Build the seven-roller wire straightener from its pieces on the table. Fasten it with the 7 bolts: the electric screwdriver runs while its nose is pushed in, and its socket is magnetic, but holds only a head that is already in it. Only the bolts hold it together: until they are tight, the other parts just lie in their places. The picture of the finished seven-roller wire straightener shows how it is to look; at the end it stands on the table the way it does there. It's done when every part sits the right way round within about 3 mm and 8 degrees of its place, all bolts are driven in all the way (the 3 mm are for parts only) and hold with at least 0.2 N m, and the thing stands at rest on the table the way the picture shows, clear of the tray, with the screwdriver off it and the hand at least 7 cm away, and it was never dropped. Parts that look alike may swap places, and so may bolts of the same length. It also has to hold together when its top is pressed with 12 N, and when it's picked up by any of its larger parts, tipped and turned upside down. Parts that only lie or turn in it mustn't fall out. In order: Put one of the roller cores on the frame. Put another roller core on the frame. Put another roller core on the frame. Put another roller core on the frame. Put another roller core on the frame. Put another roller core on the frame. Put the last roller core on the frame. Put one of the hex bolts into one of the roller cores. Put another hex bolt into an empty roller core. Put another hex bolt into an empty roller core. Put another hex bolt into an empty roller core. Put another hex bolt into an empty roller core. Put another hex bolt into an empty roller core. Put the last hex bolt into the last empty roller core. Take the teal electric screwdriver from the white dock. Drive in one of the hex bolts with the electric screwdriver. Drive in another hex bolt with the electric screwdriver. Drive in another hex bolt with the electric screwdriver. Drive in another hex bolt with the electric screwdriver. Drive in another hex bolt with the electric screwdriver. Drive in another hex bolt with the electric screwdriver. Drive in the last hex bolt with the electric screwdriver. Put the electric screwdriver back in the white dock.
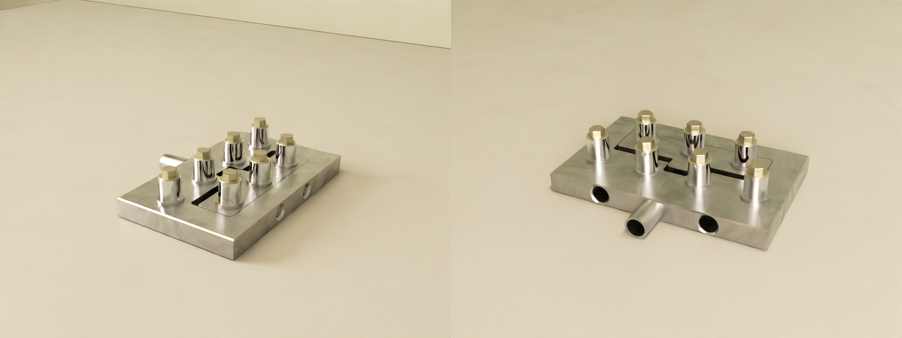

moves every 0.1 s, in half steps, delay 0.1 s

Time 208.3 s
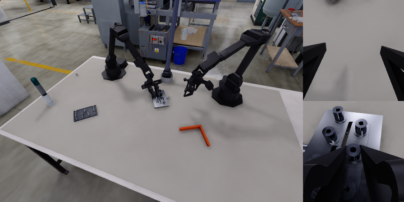C545 R502680436533562429410498456015 L551661426472595511531498595066

hold
hold
hold
hold
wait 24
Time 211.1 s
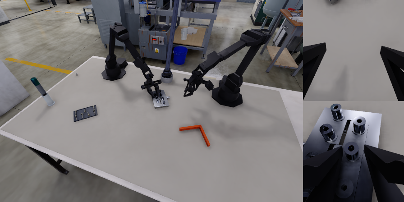C545 R501681436533562429410498456026 L551661426472595511531498595066

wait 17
R502486492
R506472492496500496500
R510458490494500494500
R514446490494500492500
R510438494
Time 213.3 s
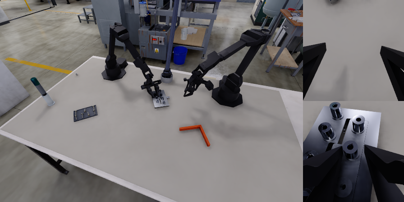C545 R501681436533562429410497456026 L551661426472595511531498595066

R496438502496504492500
R474442514500510492513
R448446528504516492500
R424450542506520490500
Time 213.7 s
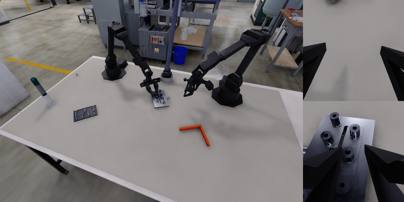C545 R499676437532562428409498458031 L551661426472595511531498595066

R404456550508526486500
R388464556510532484500
R376468558510538484500
R370470558508540482500
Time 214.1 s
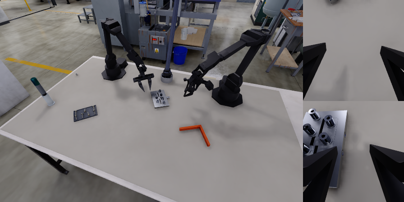C545 R483672445524565428404505472039 L551661426472595511531498595066

R370472550506540482500
R374474540506540482500
R386478526506540482500
R394482512506544482500
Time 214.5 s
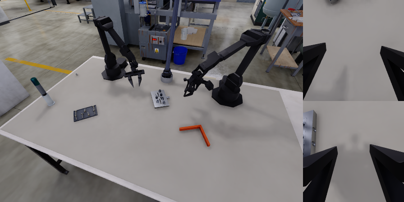C545 R461668453513567427401515496039 L551661426472595511531498595066

R408486500504544484500
R420486488504544486500
R430482478502542486500
R436480472502542486500
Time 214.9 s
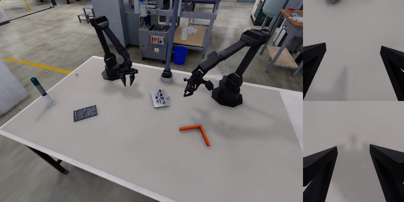C545 R450668453503569428403521516039 L551661426472595511531498595066

R436480470502542486500
R438482472502544486500
R438482472504546486500
R438484472504546486500
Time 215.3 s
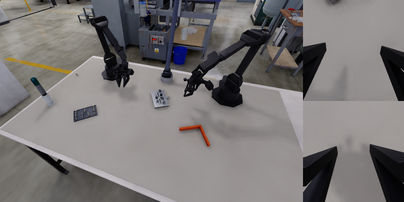C545 R439667450491572431411525538039 L551661426472595511531498595066

R438486472504546486500
R438486472502548486500
R438486474502548486500
R436486476502548486500
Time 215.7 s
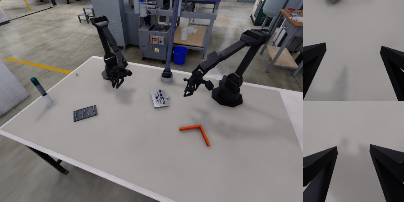C545 R429667447479575437425528559039 L551661426472595511531498595066

R434484480500546484500
R430484488500544486500
R426490502500542488500
R424492514500540488500
